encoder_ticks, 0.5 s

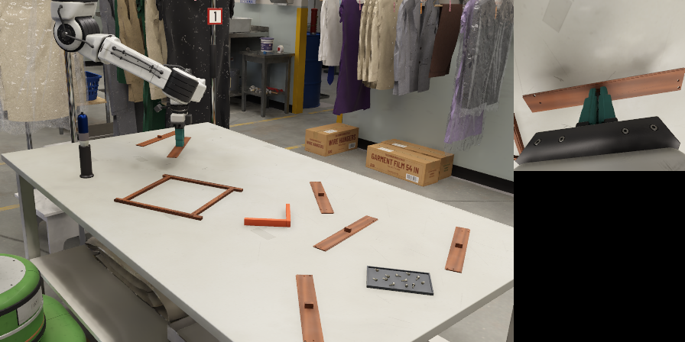R joints 56 68 -105 105 -116 83 -83, 716 19 61, 0 0 -100, 68 73 0, 7. Torso joints 451. Base. Camera -372 -1766 644, 61 73 -32, 77 -63 3
2685,2818,859,3246,733,2990,1104,7,451,0,0,2048

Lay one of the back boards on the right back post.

2935,2826,848,3376,729,3035,1341,5,450,0,0,2048
